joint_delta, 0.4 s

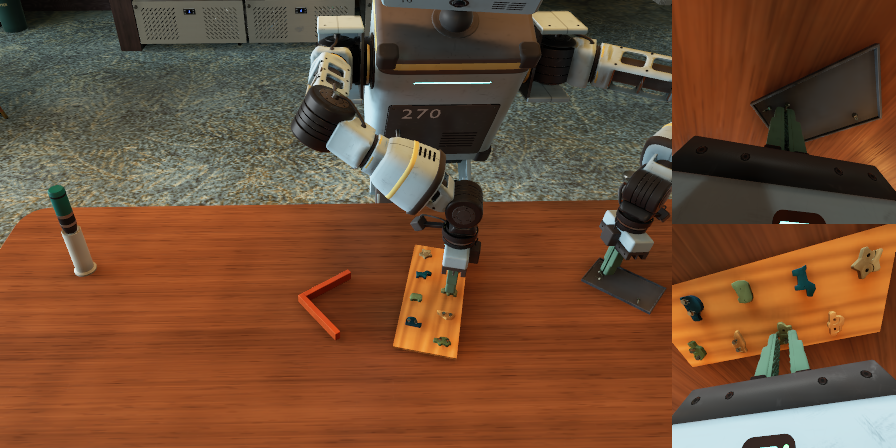R joints 127 10 -118 92 -82 63 3, 490 -21 34, 0 0 -100, -97 26 0, 14. L joints 121 68 -115 115 -97 65 144, 431 340 16, 1 -9 -100, 99 12 0, 2. Torso joints 376. Base. Camera 1353 -278 893, -78 1 -63, 2 100 0

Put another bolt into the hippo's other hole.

R502500502502501502501503 L499500500499500499499502
